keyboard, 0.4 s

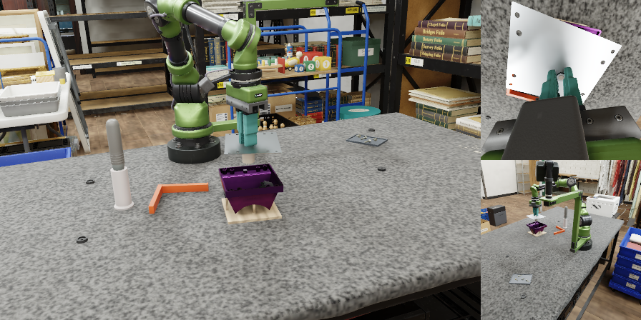R 5 290 946, 0 100 4, 51 4 -86, 12. Camera 467, -1 34 94, 100 4 0

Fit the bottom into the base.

> a4 f20 s2 k2 q7 x12
